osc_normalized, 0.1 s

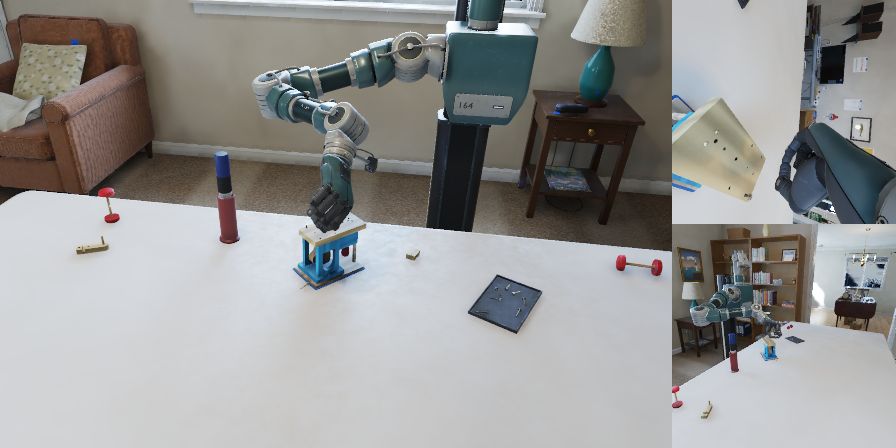R 541 -319 134, 40 -58 -71, 80 59 -2, 0, tips 18 42 103, 19 54 105, 6 44 70, -10 40 63, -21 40 56. Base. Camera 1398 -149 662, -85 -12 -51, -15 99 1

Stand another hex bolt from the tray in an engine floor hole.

[0.008, -0.013, -0.006, 0.119, 0.109, 0.028, 1.00, -0.005, -0.029, 0.016, -0.006, 0.021, 0.015, 0.000, 0.000, 0.010, 0.000, 0.000, 0.010, -0.004, -0.001, 0.013, 0.000, 0.000, 0.000]
